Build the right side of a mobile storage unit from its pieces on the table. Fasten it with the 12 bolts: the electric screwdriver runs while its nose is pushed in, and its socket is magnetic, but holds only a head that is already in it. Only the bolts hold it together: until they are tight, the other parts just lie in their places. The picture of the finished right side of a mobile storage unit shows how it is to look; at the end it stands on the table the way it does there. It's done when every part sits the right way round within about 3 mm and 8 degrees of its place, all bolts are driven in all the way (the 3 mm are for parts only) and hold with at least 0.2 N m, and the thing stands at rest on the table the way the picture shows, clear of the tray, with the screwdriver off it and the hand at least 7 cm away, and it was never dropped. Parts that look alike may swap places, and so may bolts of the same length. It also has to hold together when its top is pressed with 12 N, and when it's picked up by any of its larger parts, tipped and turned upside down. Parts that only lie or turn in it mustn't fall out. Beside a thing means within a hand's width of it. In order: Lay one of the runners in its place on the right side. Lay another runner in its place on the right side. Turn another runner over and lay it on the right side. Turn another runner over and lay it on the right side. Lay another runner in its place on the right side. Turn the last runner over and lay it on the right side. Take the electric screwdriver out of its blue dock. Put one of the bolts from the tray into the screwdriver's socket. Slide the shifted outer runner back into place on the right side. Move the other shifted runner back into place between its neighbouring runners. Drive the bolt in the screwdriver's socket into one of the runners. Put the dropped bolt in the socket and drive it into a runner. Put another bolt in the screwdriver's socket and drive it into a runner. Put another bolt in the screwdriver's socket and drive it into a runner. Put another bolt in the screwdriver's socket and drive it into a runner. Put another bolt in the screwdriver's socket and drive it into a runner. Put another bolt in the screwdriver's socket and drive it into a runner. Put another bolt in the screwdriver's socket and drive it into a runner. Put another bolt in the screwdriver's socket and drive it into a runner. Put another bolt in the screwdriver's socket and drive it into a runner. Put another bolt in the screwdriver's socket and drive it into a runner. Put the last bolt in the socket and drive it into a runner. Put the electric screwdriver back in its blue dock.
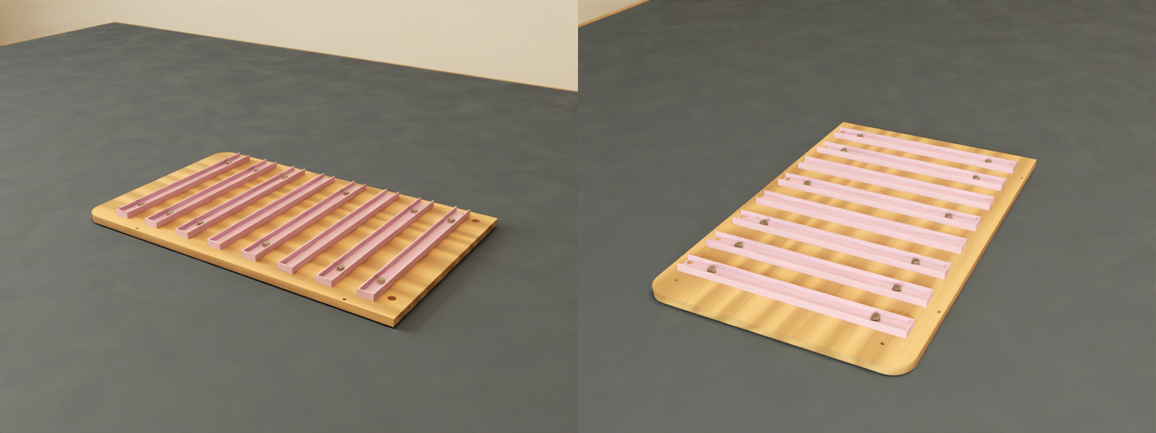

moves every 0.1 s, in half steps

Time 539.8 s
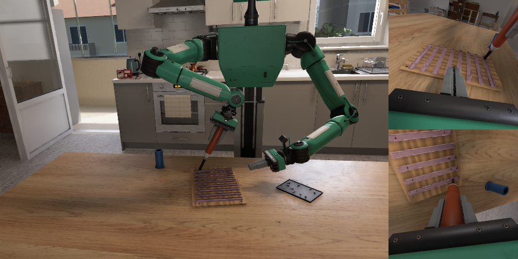C518 R518615545456590500410456497029e458528557 L552634515403521489488499599002e677601578

R512432490501500482500
R520424474501500469500
R528428461501500461500
R530436450501500459500
R535444447501500461500
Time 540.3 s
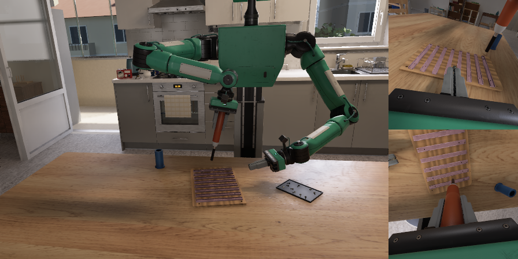C518 R523598537482598502402482497029e448521564 L552634515403521489488499599002e677601578

R546450447500500467500
R560454449498500478500e521490482
R577460450498500488500
R589468452
R586486457
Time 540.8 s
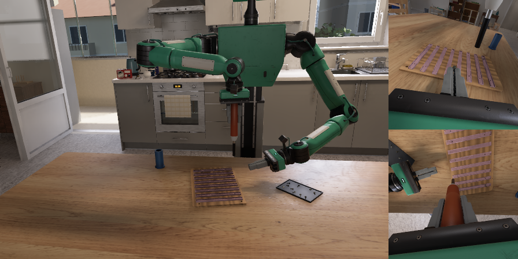C518 R540588523500600502400500497029e456519558 L552634515403521489488499599002e676601578

R575500463
R551512477
R529514489
R510508496
hold
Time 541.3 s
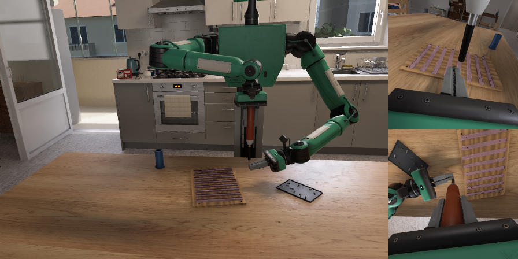C518 R553590517500600502400500497029e467521551 L552634515403521489488499599002e677601578

hold
hold
hold
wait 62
R502504498
R505512491
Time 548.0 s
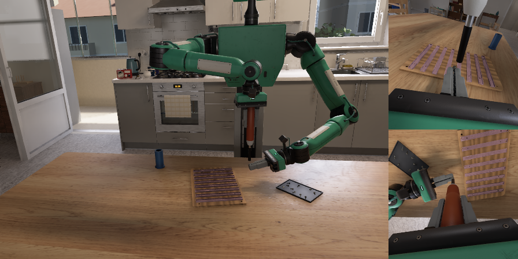C518 R553591516500600502400500497029e468522551 L552634515403521489488499599002e677601578

R505516491
R501514496
R500510500
R501508504
R501510504
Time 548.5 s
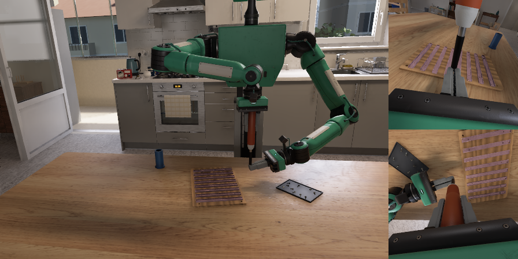C518 R553594515500600502400500497029e469524551 L552634515403522489488499599002e677601578

R500512502 L498494502498500502500
R500510502 L498492500497500509500
L496490501497500519500
L494492503496500525500
L496492503497500527500
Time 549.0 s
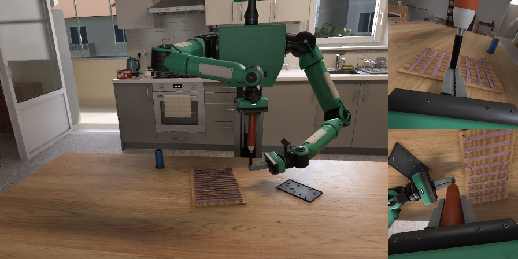C518 R553595515500600501400500497029e469524551 L552634515401510489489500599001e672606583

L498492502498498521500
hold
R498502502 L500494500499500496500
R498498502 L500494500502500486500
R498496502 L500494502502500486500
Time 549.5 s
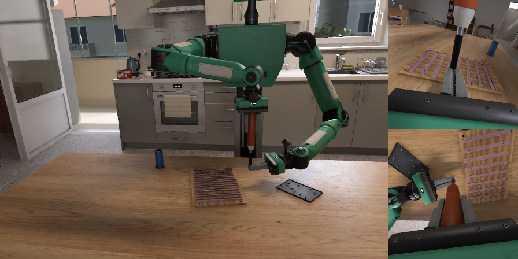C518 R553595515500600502400500497029e469524551 L552634515401511488488499599002e671607585

L501494504
L500496502
hold
hold
R499502504
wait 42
R499494504
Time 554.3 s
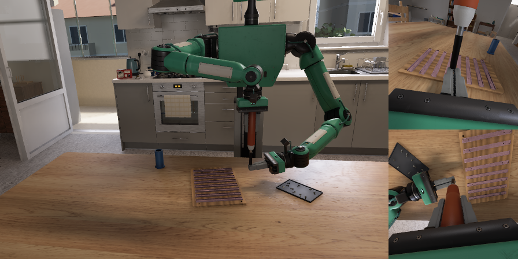C518 R553595515500600501400500497029e469524551 L552634515401513488488499599002e672606584

R499484506
R497476509e498484500 L500496502
R496474513
R494480513 L501498504499500496500
R497490509 L501500504501500492500
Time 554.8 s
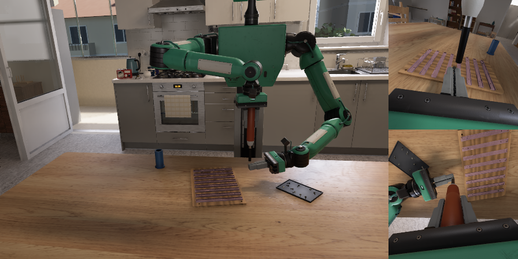C518 R553591517500600502400500497029e468521551 L552634515402513488488500599002e673605583

L500498502500500488500
L502500502500500488500
L500498502501500492500
hold
hold
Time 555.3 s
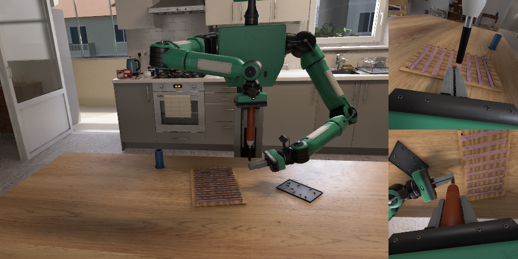C518 R553590517500600502400500497029e468521551 L552634515403520488488500599002e676601579

hold
R498496502
hold
hold
hold
hold
L500498502
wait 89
R500500500 L498498502499500504500
R499504496 L498498502498500513500
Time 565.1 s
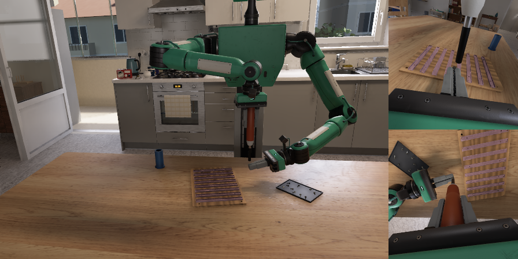C518 R553591516500600502400500497029e468521551 L552634515402518488488500599002e676602579

R499508496 L496500503498498521500
R500508498 L496498501496498523500
R498506500 L498498500497500519500
R498502502
L500498502
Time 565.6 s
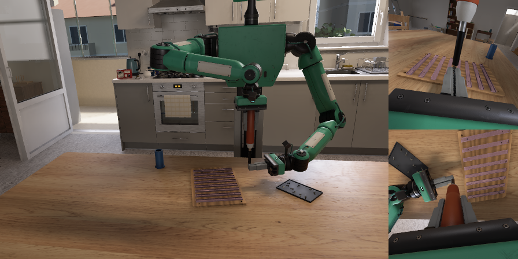C518 R552593516500600502400500497029e468523551 L551634515401504488488500599002e668609588

hold
hold
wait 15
R500496500
hold
hold
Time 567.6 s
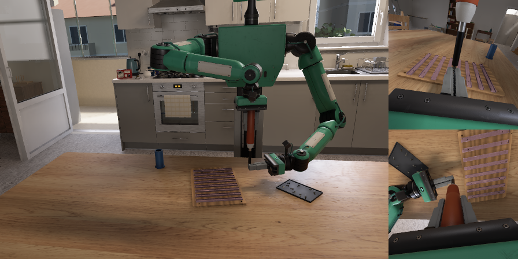C518 R552593515500600502400500497029e468523551 L552634515401504488488500599002e668609588

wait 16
R500498502
R499502504
R499506504
R498506502
R500506502
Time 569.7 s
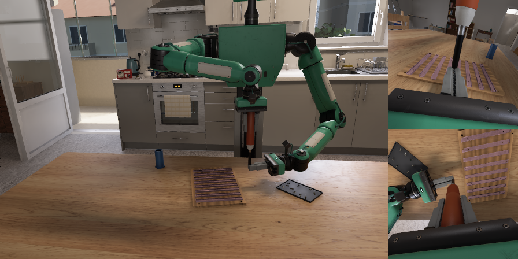C518 R552595515500600502400500497029e468523551 L552634515401505488488500599002e668609588

R500508502
R500510502
hold
hold
hold
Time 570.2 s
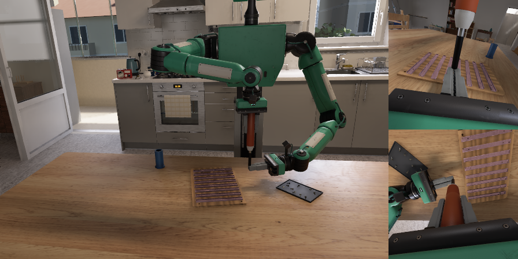C518 R553596515500600502400500496029e469524551 L552634515401505488488500599002e668609588

hold
hold
hold
R499498504 L500494502499500496500
R499494504 L500494502501500492500
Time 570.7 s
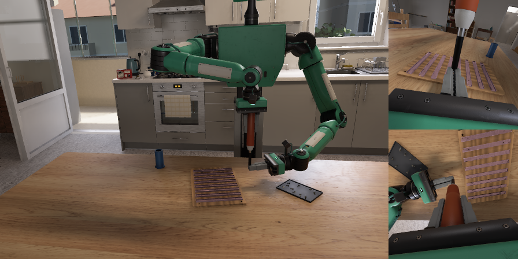C518 R553595515500600502400500497029e469524551 L552634515401507488488500599002e669608587

hold
L501496504500498498500
hold
L500496502500500500500
R498500502
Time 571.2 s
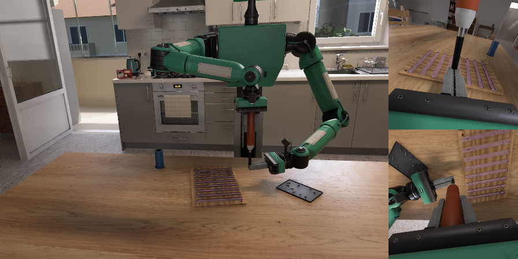C518 R553595515500600502400500497029e468524551 L552634515401510488488500599001e671607586

hold
hold
hold
hold
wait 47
L498496502500500500515
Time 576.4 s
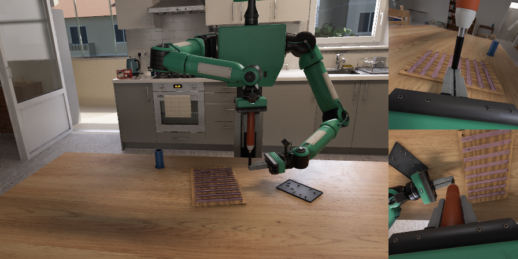C518 R553595515500600502400500497029e468524551 L552634515401510488488500599001e671607585

L498496502500500500513
L500496502
hold
hold
hold
R499494504 L503500504
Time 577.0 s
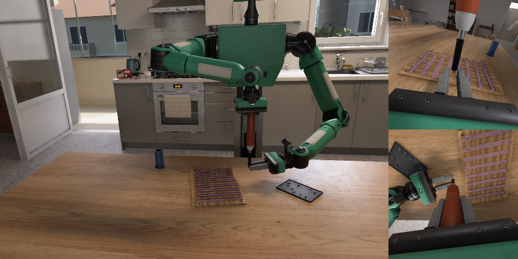C518 R552595515500600502400500497029e468524551 L552634515401510488488500599014e671607585

R494488511 L515500503498500498500
R488484522 L529498503492502491494
R475490543 L539498501475504476500
R464502561 L542500499461508460500
R452516573 L542502495451514452500
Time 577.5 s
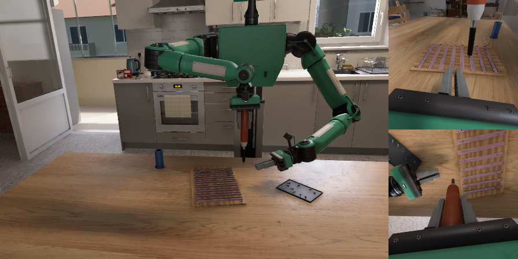C518 R547595525500600501400500497029e462523555 L560634515405527488494522597007e681600581

R447526580 L539502493448520448500
R447534580 L537502493450526448500
R453536577e450514537 L537502491452530447500
R461538568 L535504492454536447500e511440435
R467538555 L533504492456540447500
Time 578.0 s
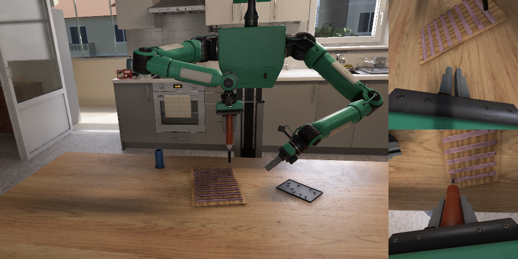C518 R535604543500600501400500497029e448527564 L569636513421560490531554578007e692582563

R478528538 L532500488460544448500
R486522527 L531508492465546449500
R496508511 L531504491467550451500
L531504491471554452500
L531504491476558454500
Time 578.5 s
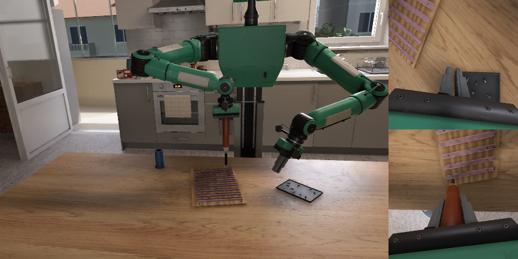C518 R532609548500600502400500497029e445529567 L578637509455589494584545530007e687570550

L531506491480560455500
L531506492484562456500
L533506492488564457500
L535506494493566459500
L537508493496568464500
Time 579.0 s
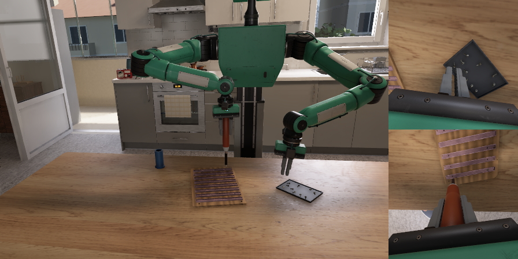C518 R532609548500600502400500497029e445529567 L587639507490599499595509471007e678562539

L539512491496570476500
L541518491498572486500
L543526490499568492500
L539534491500558498500
L528536495500534500500
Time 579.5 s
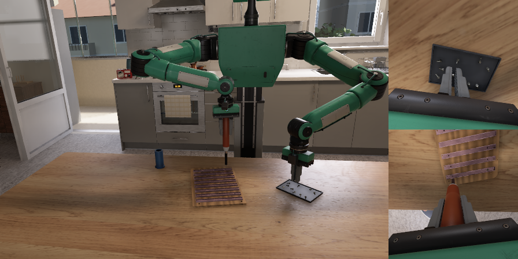C518 R532609548500600502400500497029e445529567 L597646504499600500564501423007e678558537

L514530500
L504518501
hold
hold
hold
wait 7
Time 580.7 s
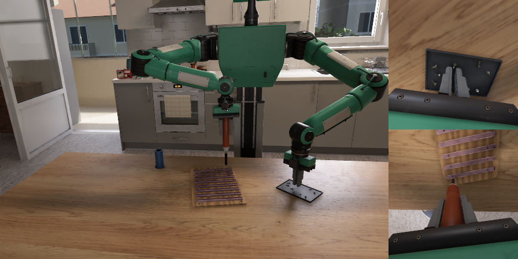C518 R532609548500600502400500497029e445529567 L598650503499600500563501422007e678559538

hold
hold
hold
hold
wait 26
R500500500 L501502504
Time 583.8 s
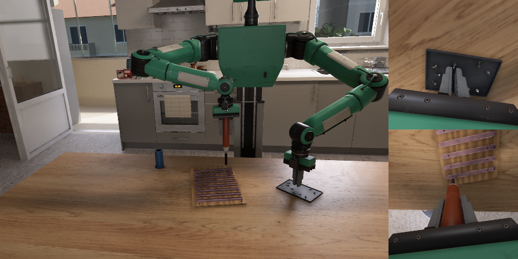C518 R532609548500600502400500497029e445529567 L598650503499600500563501422007e678559538

R501504494 L503508504
R501506492 L503512504
R501506492 L500512502
R501504494 L500508500
R500502498
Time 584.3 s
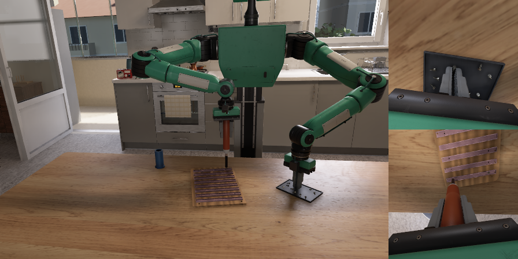C518 R532611546500600502400500497029e446531567 L598652504499600500563501422006e678560538

R500500502
hold
hold
L500500502500500500494
hold
hold
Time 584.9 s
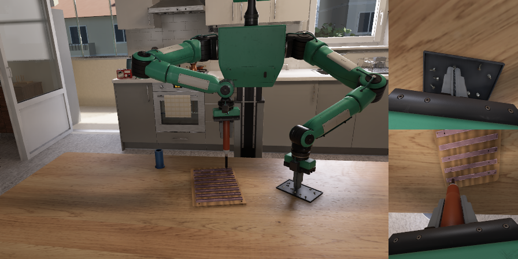C518 R532612546500600502400500497029e446531567 L599652503499600500563501422002e677560538

hold
hold
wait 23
R500498502
R500500502
R501502504
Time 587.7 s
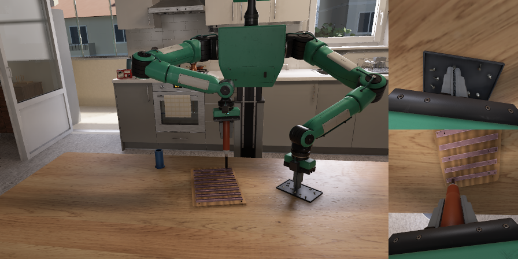C518 R532612546500600502400500497029e446531567 L599652504499600500563501422002e677560538

R501504504
R501504504
R500506502
R500504502
hold
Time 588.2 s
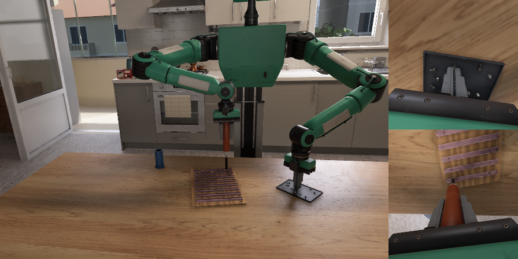C518 R532613546500600502400500497029e446532567 L599652504499600500563501422002e677560538

hold
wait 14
R502504502 L500492502500498500500
R502510502 L500478502500494500500
R503512504 L498462498500478500500
L496452499500458500500
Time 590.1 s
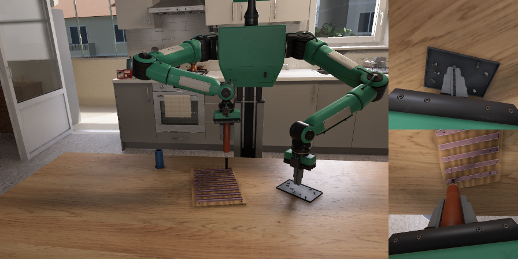C518 R533614546499600501400499497029e446533566 L598647503499600500571501430002e678559538

L488450502500440502500
R500506502 L481452505501428504500
L475460508502426512500
L473468509503426520500
R500508502 L471476511505428528500
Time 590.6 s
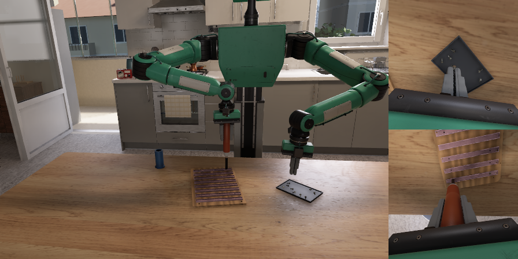C518 R532614546499600502400499497029e447533566 L593637505489599499598511486002e682559540

L472482513508430533500
L472486515510430535500
L470488515514432536500
L469492518519434537500
L469492518521436541500
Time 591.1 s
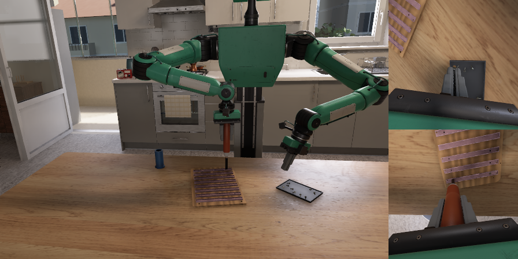C518 R532615546499600502400499496029e447533566 L585634508459591496579538548002e689566549

L469494518526440542500
L468496516530442543500
L464498516534446543500
L462500517536450544500
L458500517539452546500
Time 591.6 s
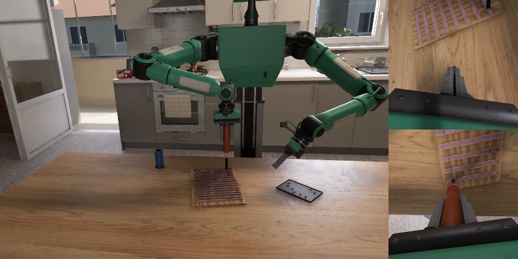C518 R532615546499600502400499496029e447533566 L576634512430571492528538588002e694575560

R498506502 L454498516541456548500
L448496515543462549500
R498508502 L446498514545466551500
L437498511538476552500
L426500509523486553500
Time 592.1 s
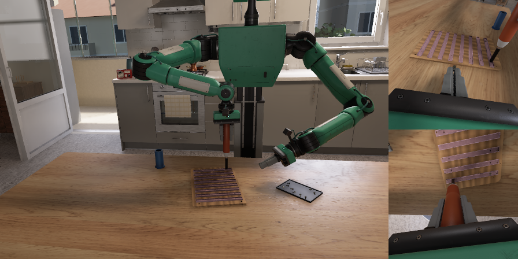C518 R532615546500600502400500496029e446533567 L561633515407536489490505599002e689590572

L432500506512492543500
L451500500503496526500
R500508502 L473500499
L490500500499500504500
hold
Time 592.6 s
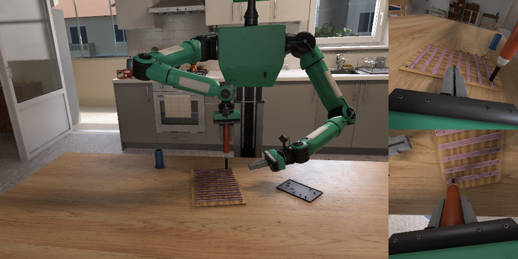C518 R532615546500600502400500496029e446533567 L552634515403520488488500599002e675603581

L500498502500500500500
hold
hold
hold
hold
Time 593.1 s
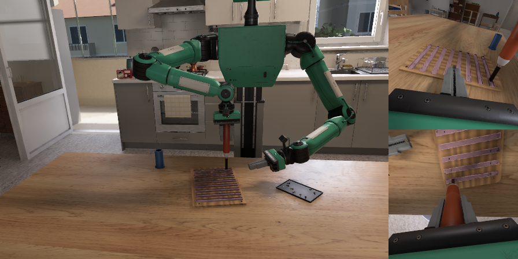C518 R532615546500600501400500495029e446533566 L552634516403521488488500599002e676603581

hold
hold
hold
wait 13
R498504502502500498500
R492500503501500492500
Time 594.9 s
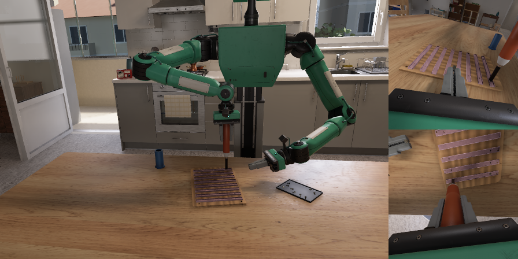C518 R532615546500600502400500496029e446533567 L552634515403521488488500599002e676603581

R484496503502500486500
R472498503502500475500
R462502505503500469500
R458506505502500463500
R458508505502500463500
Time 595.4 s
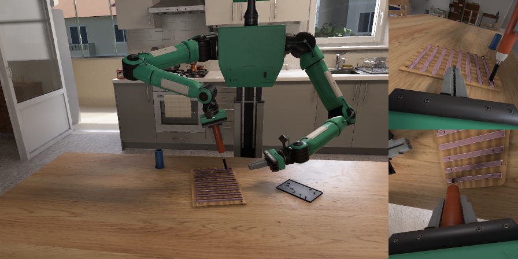C518 R523615546525597502403525496029e432535583 L552634515403521488488500599002e676603581

R462508505502500467500
R468510504503500471500
R476508502502500477500
R482502503502500486500
R490488504
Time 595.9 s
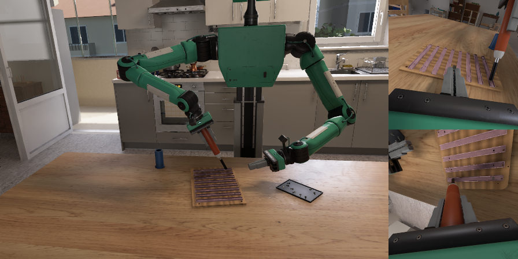C518 R516617546545589503411545497029e423537599 L552634515403521488488500599002e676603581

R496472501500500502500e499482496
R508452497500500510500
R519436493499500518500
R540430485499498527500
R559430475500498533500
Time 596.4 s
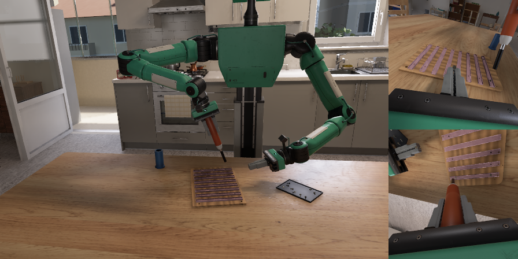C518 R520604543530595503405531496029e425531592 L552634516403521488488500599002e676603581

R571436467500500535500
R575444465498500535500
R579450462498500533500e604452388
R578452458499500527500 Le496498499
R572454447499500516500e596464424
